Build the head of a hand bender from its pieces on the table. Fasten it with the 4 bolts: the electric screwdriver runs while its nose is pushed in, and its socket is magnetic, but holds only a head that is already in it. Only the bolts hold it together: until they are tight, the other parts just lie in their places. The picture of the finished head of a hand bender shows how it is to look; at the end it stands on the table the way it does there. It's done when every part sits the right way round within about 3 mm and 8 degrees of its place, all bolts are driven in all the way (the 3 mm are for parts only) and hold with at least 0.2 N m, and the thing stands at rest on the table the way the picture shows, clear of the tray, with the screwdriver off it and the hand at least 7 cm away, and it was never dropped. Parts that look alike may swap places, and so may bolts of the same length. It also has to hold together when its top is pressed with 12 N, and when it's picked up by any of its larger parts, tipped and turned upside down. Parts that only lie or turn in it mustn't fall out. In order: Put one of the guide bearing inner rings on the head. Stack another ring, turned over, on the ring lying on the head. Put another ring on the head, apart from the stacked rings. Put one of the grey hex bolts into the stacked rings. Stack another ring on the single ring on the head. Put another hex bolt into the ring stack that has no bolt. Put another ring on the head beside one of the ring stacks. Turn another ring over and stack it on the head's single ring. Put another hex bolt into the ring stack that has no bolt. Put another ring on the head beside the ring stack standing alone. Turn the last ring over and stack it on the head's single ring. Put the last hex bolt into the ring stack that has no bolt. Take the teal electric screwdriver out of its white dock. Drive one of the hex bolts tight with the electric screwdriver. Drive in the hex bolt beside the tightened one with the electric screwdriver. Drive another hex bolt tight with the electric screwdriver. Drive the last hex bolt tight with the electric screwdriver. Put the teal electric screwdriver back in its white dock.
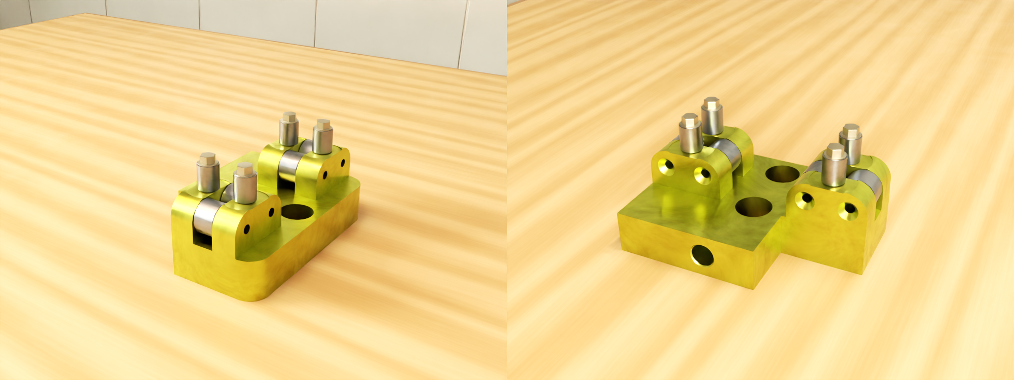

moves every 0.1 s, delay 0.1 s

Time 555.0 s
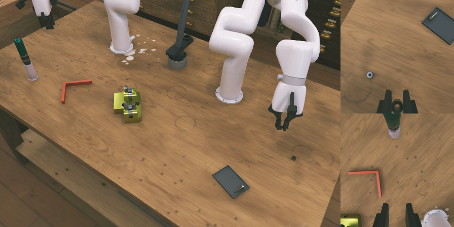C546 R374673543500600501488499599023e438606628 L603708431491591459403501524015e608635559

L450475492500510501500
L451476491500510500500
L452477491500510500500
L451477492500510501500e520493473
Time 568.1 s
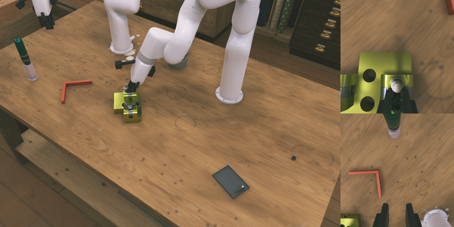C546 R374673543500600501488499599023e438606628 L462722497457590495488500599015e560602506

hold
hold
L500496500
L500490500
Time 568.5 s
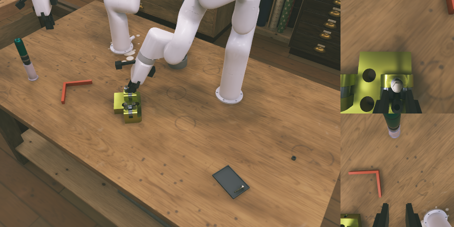C546 R374673543500600501488499599023e438606628 L462722497458590495488500599023e560602506

L502480498500500500507
L505471494500499500500
L512469481500497500500
L520477468500495499500e542502486
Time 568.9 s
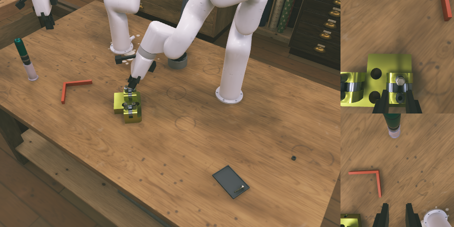C546 R374673543500600501488499599023e438606628 L464713495457590494487500599027e569601504

L526485459501493499500
L528487455501492500500
L529489455500493499500
L529489453500492499500
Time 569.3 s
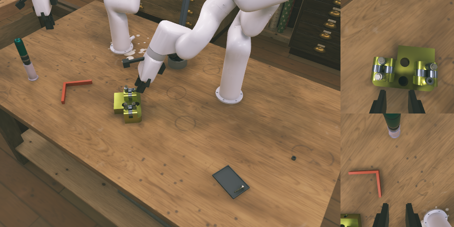C546 R374673543500600501488499599023e438606628 L475706478458590491478500597030e586603499

L529491456500493499500
L530491456500492500500
L530490456500492500500
L530490455500492499500
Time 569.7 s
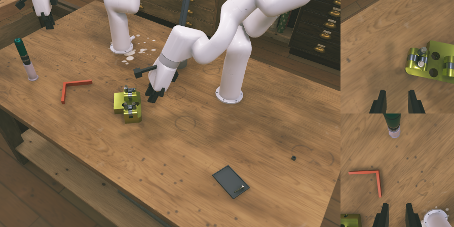C546 R374673543500600501488499599023e438606628 L487702460459590486467500594030e599606501

L530490455499493499500e517508505
L531491456499492500500
L534493458500492500500
L537494460500491499500
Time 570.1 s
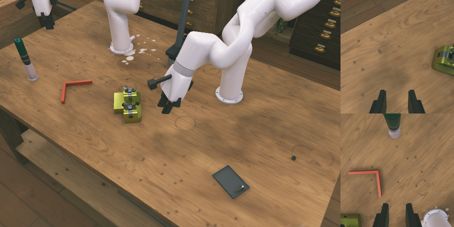C546 R374673543500600501488499599023e438606628 L501698441461590481457500590030e607609503

L539495462500491499500
L542496464500491500500
L544498468500491500500e512507511
L546501472500491499500
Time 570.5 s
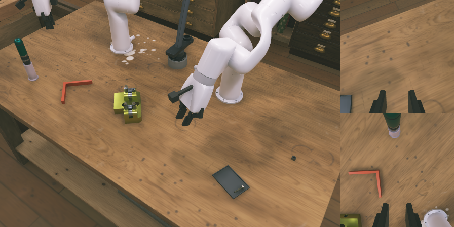C546 R374673543500600501488499599023e438606628 L518697426464590477446500584030e611612508

L550504475500491500500
L551506480500492500500
L550508485500492500500
L551511489500491499500
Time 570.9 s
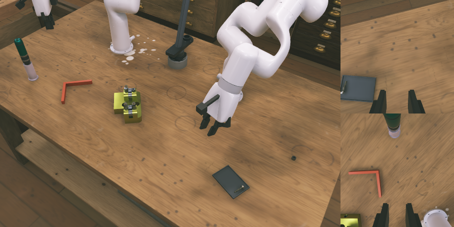C546 R374673543500600501488499599023e438606628 L539698416467590473436500577030e616615514

L552513493500491499500e505507520
L553514496500492500500
L554514498500492500500
L551515501500493499500
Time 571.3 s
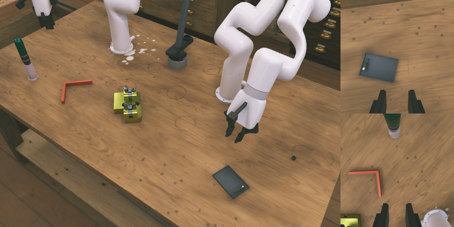C546 R374673543500600501488499599023e438606628 L561704413470590469427499568030e618618523

L552515502500492499500
L551514503500492500500
L552515503500492500500
L553515503500493500500e501505511
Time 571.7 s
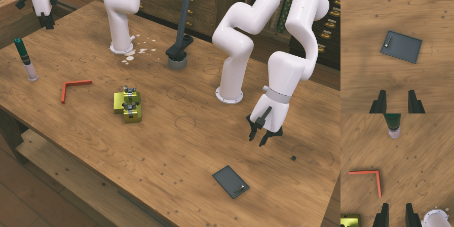C546 R374673543500600501488499599023e438606628 L583710415474590466420500560030e617620531

L552514503500493499500
L553514503500492499500
L551515503500493500500
L553517502500493500500
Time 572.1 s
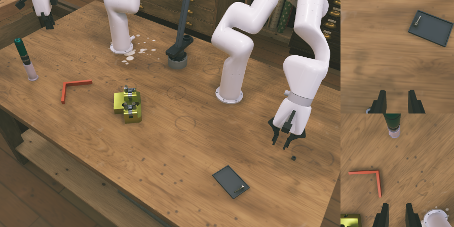C546 R374673543500600501488499599023e438606628 L605716416478591464414500551030e617622534

L545518502500494500500e508505496
L531520502500495499500
L518520502
L507515501
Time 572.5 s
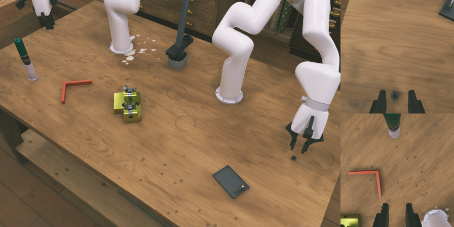C546 R374673543500600501488499599023e438606628 L622724417481590462410500544030e620624533

L502509501
L500504500
hold
hold
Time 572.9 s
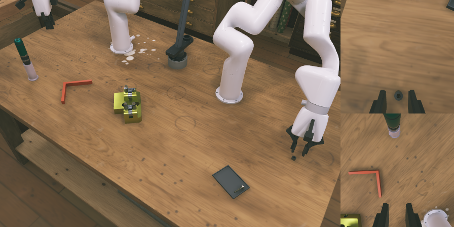C546 R374673543500600501488499599023e438606628 L623728418481590462410500544030e622624530

hold
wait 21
L499503499
L499507499
L498511499
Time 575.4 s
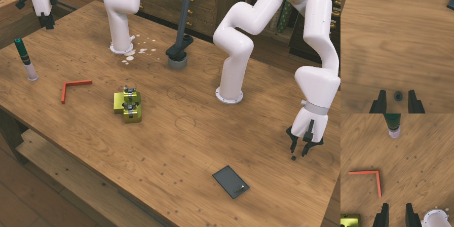C546 R374673543500600501488499599023e438606628 L622729418481591462410500544030e622624530

L499514499
L498515499
L500513500
L500510500
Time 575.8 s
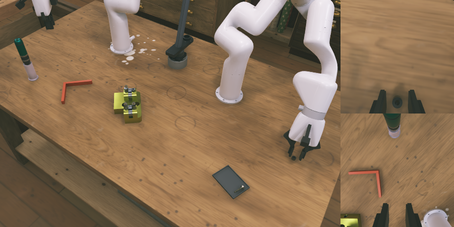C546 R374673543500600501488499599023e438606628 L622734417481591462410500544030e624624525

L500508500
L500505499
hold
hold
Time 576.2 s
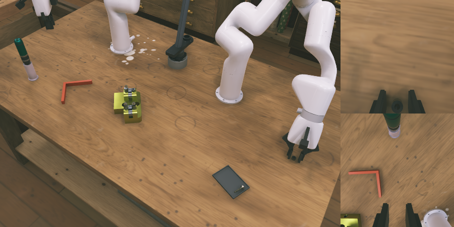C546 R374673543500600501488499599023e438606628 L622737417482590462410500544030e625625523

L499500500500500500478
hold
hold
hold
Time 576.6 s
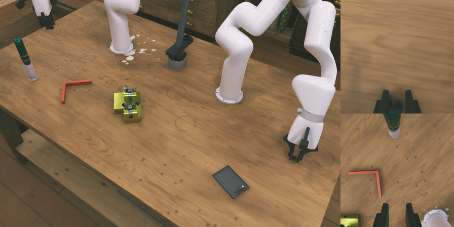C546 R374673543500600501488499599023e438606628 L622737417482590462410500544017e625625522

hold
hold
hold
L500497500
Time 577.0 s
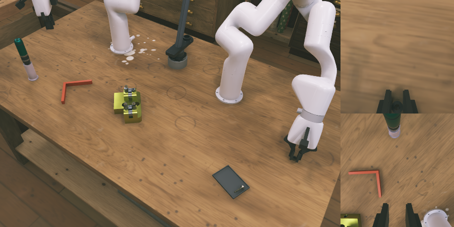C546 R374673543500600501488499599023e438606628 L622737417482590462410500544015e625625522

L500492500
L500486500
L500480500
L499481500
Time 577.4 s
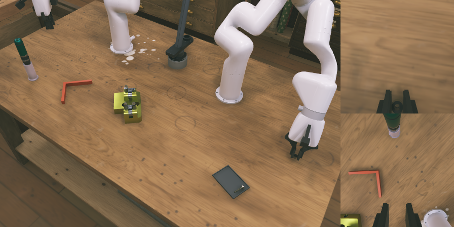C546 R374673543500600501488499599023e438606628 L622733417482590462410500544015e624624525

L499486500
L499493500
hold
L500499499
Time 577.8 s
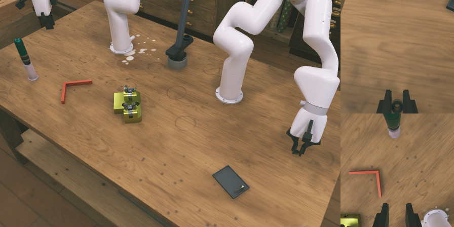C546 R374673543500600501488499599023e438606628 L622728417482591462410500544015e621623529

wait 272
R500500500500500500507
R502500498501501499500 L497498500501499500500
R507500494502502497500 L493496500502498500500
R514501488504503494500 L484492501505496500500
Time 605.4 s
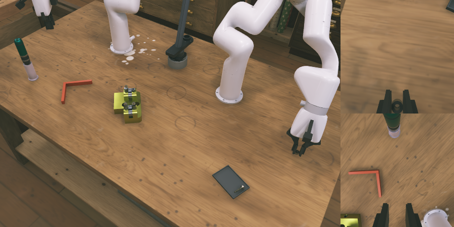C546 R374673543501600501489499599024e438605627 L622728417482591462410500543015e621623529

R522502483507506491500 L475487502509493501500
R528504478509508489500 L467483503512492501500
R532503473510510487500 L462481503514490501500e482485494
R531504473509510486500 L460481503514490502500
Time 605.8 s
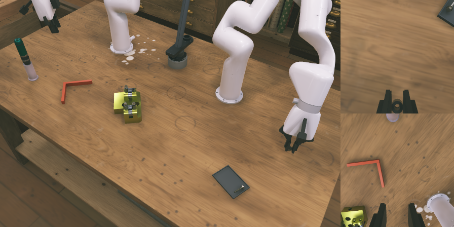C546 R383674536512599509496491600030e435603618 L612722418484594471406495535015e614617526

R532504473509511485500 L458479501514490503500
R531504475508511486500 L459479501514491504500
R531503474508512486500 L458478502514491504500
R530503474507512485500 L459479503513492505500
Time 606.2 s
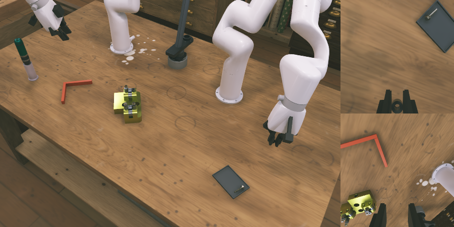C546 R396675525533592518509478597030e432601602 L595714418484598487403486519015e609612523

R529504474507512485500 L458480503513492505500
R529504474506513485500 L458480503513492506500
R530503475506513486500 L459481504512492506500e497496484
R529502475505513486500 L461482504512492507500
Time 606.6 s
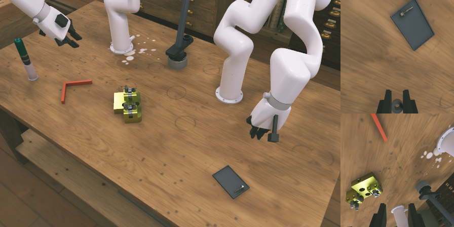C546 R409677514554582520519465592030e430603589 L577706420478597503403478503015e606610517

R530503475504513486500 L460483506512493507500
R528504476504514486500 L462484506511494507500
R528504476504515486500 L463486507510494508500
R527504475504515486500 L463487508510493508500e500500490
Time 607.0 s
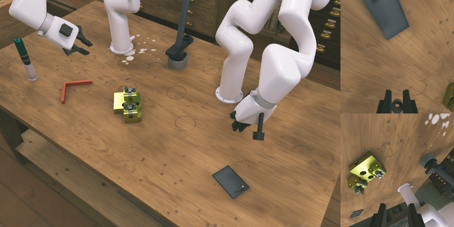C546 R422678504572568514528454584030e428604582 L561699422468594516405470489015e604608511

R527504475503515486500 L464487508509493508500
R527503475503515487500 L464487509509494509500
R527502475503516487500 L464488511508495509500
R527501475502516487500 L465490513508495509500
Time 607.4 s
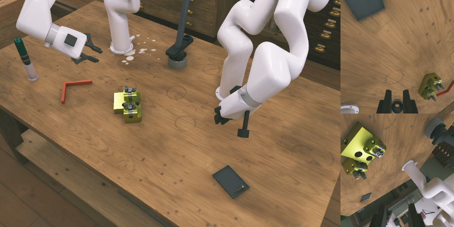C546 R433679493585552501534443574030e428606578 L545693425456587524411462475015e604608508

R527503476502516488500 L465491513508495509500
R529503476502515488500 L465491514507494510500e508504497
R530502475501514489500 L466492514506495510500
R529501476501512492500 L467492515506495510500
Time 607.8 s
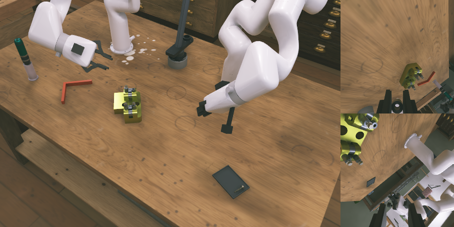C546 R445680483592537484538433564030e429606577 L530689431444577530419454464015e605608506

R527501480501508496500 L466493515506496509500
R522500484500504498500 L467494516505495510500
R515501489 L467496517505496510500e512507496
R507501494 L468496517504496510500
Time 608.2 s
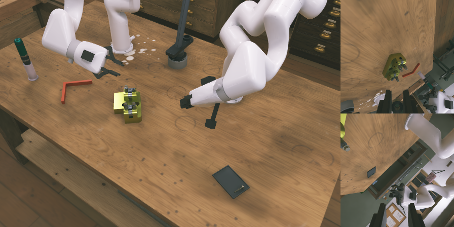C546 R457680474592530474539429559030e431606576 L516686437432566532428447455015e608610505

L469496517504496510500
L469495518503496510500
L469495518503496510500
L470495517502497510500
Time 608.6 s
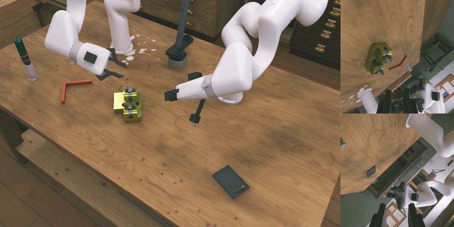C546 R458680473592530474539429559030e432606575 L502685444422554531438441448015e612612502

R500500500 L470495516502497510500e510509483
L469495516502497510500
L469496516501497510500
L468496517500497509500
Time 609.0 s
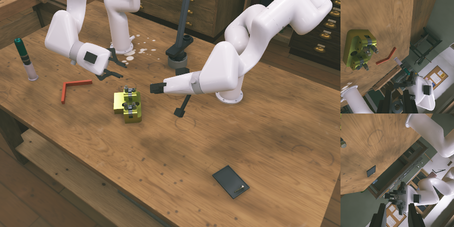C546 R458680473592530474540429559030e432606575 L489682451414541530449435444015e615616495

L468496519500497507500
L470497519500498505500e497512466
L473499519500499503500
L479500515500499502500
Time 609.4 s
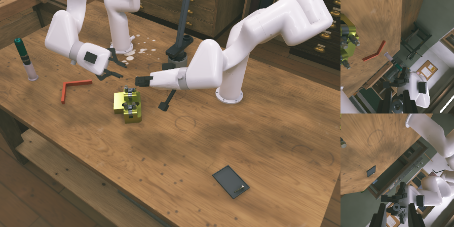C546 R459680473592530474540430559030e432606575 L476681458409532528458430442015e614620482

L486500510
L493501505
hold
hold
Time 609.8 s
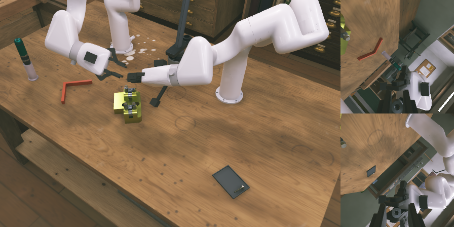C546 R459680473592530474540430559030e432606575 L470681463409530527460429442015e612622474

hold
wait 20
R503500498
R507501496
R510502494
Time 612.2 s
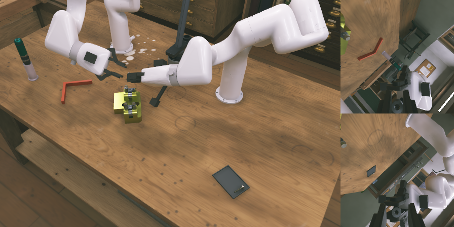C546 R459680472592530473540429559030e432606575 L469681463409530527459429442015e612622474

R510502494
R508500494499500500500
R507500495
R504500496
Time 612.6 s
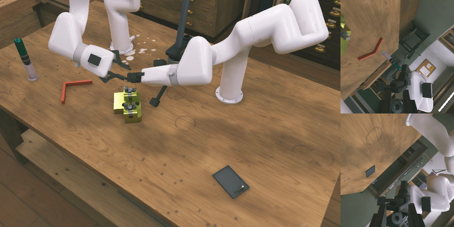C546 R463681470592529474539430559030e432607573 L469681463409530527459429442015e612622474

R503500499
R501500500 L499500500
R500501500500500500478
hold
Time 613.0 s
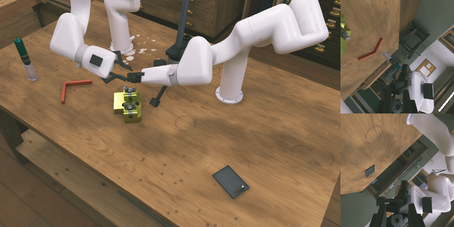C546 R464681469592529474539430559030e433607573 L469681463409530527459429442015e611622474

hold
hold
hold
hold
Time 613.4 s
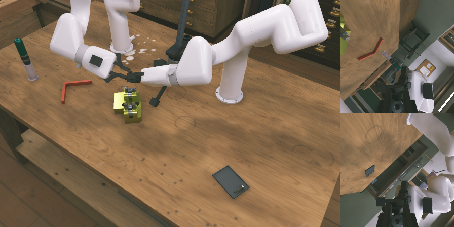C546 R464681469592529474539430559016e433607573 L469681463409530527459429442015e611622474

hold
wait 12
L501500500500500500515
L501500500500500500513
hold
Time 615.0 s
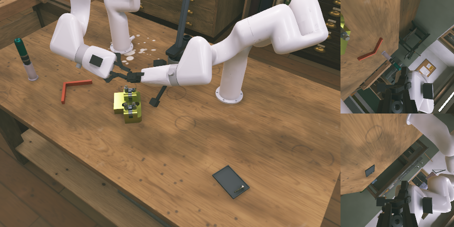C546 R464681469592529474539430559015e433607573 L469681463409530527460429442016e611622474

hold
L500499499
L504499497
L509499493
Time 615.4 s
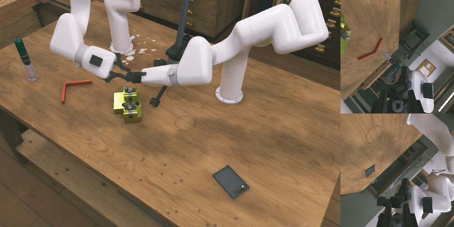C546 R464681469592529474539430559015e433607573 L469681463409530527459429442029e612622474

L516501489
L521501485
L522501484
L519500487
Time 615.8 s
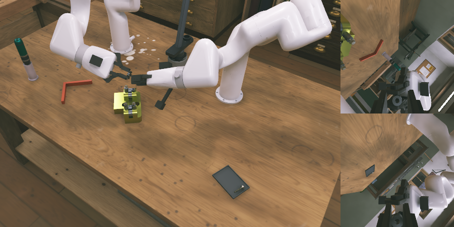C546 R464681469592529474539430559015e433607573 L476681459409530527460429442029e615621481

L513500491
L507500494
L503500497
hold
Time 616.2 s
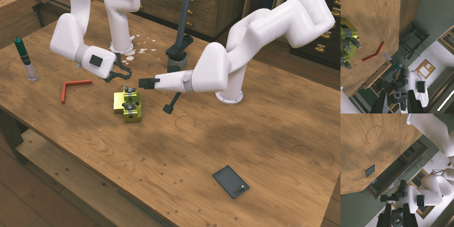C546 R464681469592529474539430559015e433607573 L481681455409530527460429442028e618620486

hold
hold
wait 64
R500500501 L500499499500500500490
R500501502500497503500e504501498 L502498495500498499500
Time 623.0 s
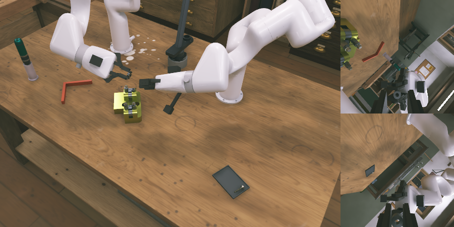C546 R464681469592529474539430559015e433607573 L482681454409530527459429442028e618620486

R500503504500493505500 L504497488501495497500
R501505506500489508500 L509495478502490495500
R500508508500487511500 L513493470503487493500
R500508508500485513500 L516493465504484492500
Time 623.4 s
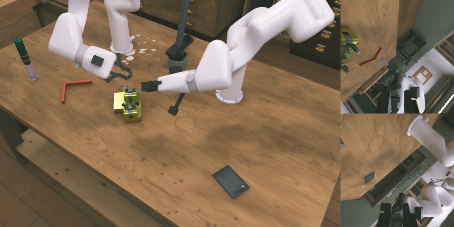C546 R464683471591537484539433564015e434608571 L485679448408535518462433437018e617619490

R500509509500485513500 L517495465504484491500
R500509509500485513500 L520497465504484491500
R500508509499485513500 L521499467504484492500
R500508510499485513500 L523502467505483492500
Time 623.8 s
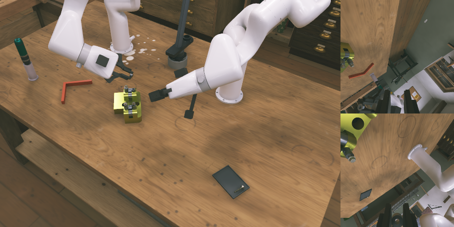C546 R464687475584554502536441573015e435609568 L493678433411546500470442425018e614614501

R500507510499486513500 L524504468505484491500e486491516
R501507509498486514500 L525506469506484491500
R500508509498486514500 L525509472506484492500
R500508509498486515500 L527512473506484492500
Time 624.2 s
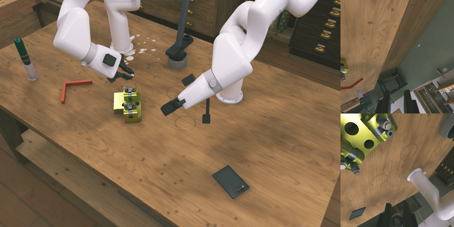C546 R464690479571569517530449581015e437610567 L503680420419557484483451414018e608610508

R500508509498487515500 L530515474507484491500
R501508509497487515500 L532517476508484491500
R500507508497488515500 L534519478508484492500
R500507508497488515500 L536522479508484492500
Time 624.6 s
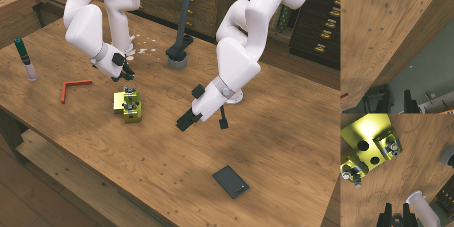C546 R463694483550583525524458588015e439609568 L516686409432568473499462408018e598606511

R499507509496488515500 L536524480508485493500
R500508509496488515500 L536525481509485493500
R501508509495488516500 L537527481510484493500
R500509509496489516500 L536526481510485493500
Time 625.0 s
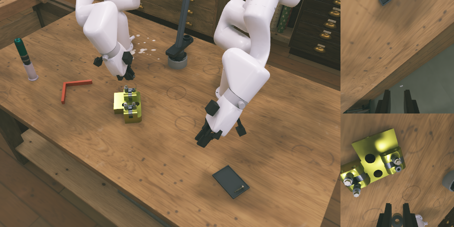C546 R463697486527592527516468593015e442608571 L531696401446578469517474405018e589603509

R500507509495489516500 L539527481510485493500
R499508509494489516500 L540526481510485494500
R500509509493490516500 L539526483511485495500
R499509508493491516500 L539526483512486495500
